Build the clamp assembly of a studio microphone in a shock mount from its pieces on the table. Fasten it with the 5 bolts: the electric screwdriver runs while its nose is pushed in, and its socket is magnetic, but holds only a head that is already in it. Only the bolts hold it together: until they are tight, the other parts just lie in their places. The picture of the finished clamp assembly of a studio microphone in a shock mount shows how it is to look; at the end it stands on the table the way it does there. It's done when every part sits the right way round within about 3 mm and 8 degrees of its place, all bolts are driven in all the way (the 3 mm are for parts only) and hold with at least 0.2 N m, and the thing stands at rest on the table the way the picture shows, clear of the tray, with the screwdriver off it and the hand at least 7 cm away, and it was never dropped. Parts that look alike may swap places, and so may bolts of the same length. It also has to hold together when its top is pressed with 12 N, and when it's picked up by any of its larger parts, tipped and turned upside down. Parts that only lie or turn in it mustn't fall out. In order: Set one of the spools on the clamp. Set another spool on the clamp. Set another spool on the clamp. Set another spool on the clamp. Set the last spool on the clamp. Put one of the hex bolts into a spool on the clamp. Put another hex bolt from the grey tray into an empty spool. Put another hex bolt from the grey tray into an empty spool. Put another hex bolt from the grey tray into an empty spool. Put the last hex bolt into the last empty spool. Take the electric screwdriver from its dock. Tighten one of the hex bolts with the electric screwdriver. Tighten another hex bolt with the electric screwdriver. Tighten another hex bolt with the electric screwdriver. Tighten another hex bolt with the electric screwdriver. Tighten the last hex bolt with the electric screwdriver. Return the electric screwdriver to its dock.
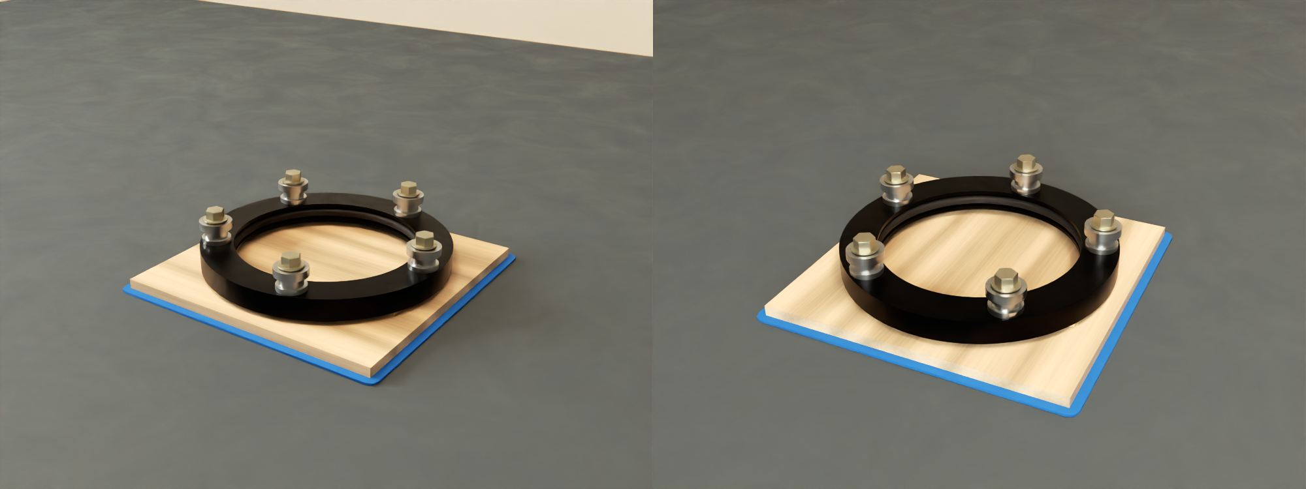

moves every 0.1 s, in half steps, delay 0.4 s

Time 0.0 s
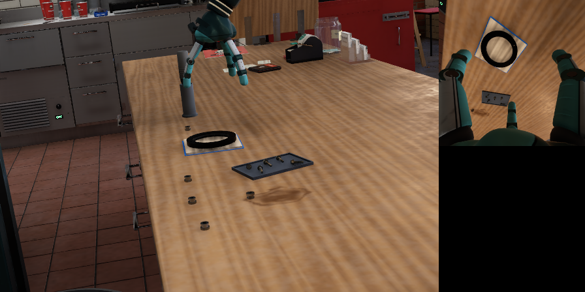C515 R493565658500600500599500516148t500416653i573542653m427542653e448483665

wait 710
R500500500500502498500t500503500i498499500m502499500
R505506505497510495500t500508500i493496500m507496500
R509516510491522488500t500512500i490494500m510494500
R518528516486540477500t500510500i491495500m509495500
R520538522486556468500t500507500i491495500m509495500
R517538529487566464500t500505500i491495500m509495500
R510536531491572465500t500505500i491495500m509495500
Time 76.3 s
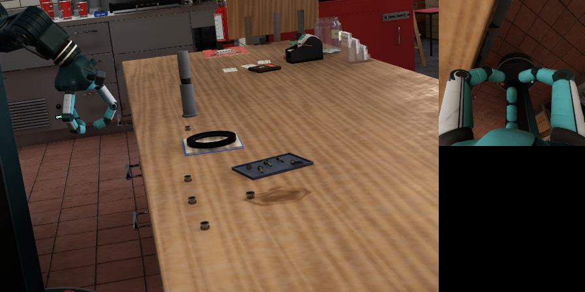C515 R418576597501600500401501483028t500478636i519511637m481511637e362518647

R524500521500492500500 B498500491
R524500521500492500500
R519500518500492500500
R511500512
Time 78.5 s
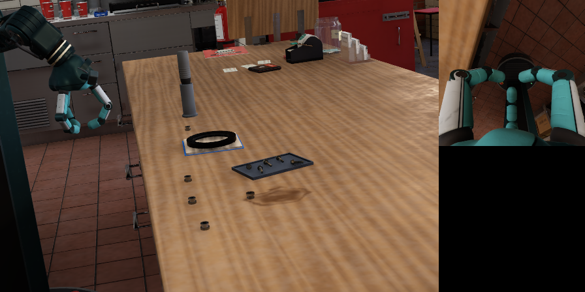C515 R417575597501600500401501484028t500478636i519511637m481511637e359518646

R493500498500502500500 B559498475
R499498502 B555499477
R501498506500498500500 B547499480
R506498507 B536499484
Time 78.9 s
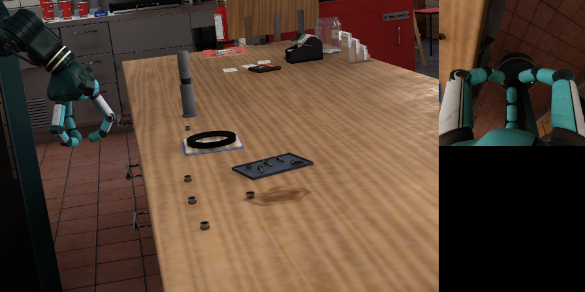C515 R423576568500600500400500496028t500478636i519511637m481511637e369518627

R506498509498496500500 B522500490
R510496514498496500500 B509500497
R511496520500496498500
R508496517500496498500
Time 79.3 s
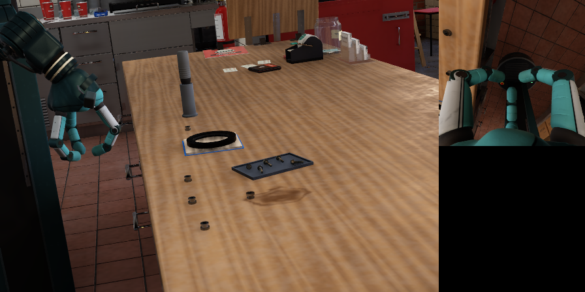C515 R429576544500600501400500503028t500478636i519511637m481511637e380518606

R506498509
hold
hold
hold
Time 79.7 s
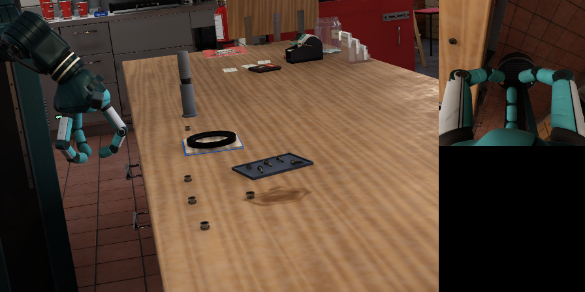C515 R432576542501600500400501501028t500478636i519511637m481511637e383518600

hold
hold
hold
hold
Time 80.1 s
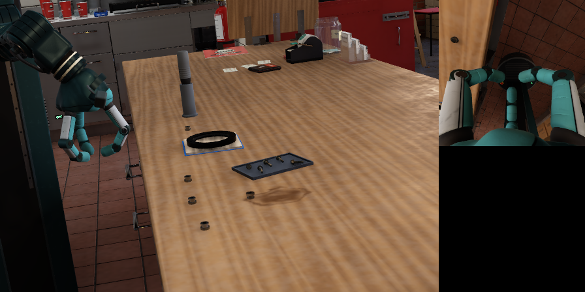C515 R433576543501600500400501500028t500478636i519511637m481511637e383518601

hold
hold
hold
hold
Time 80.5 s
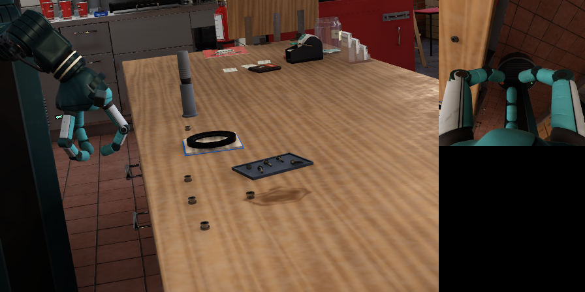C515 R433575543501600500400501500028t500478636i519511637m481511637e383518601

hold
R502500501 B501500506
R510500508500496500500 B502500518
R522500515500492500500 B502500531
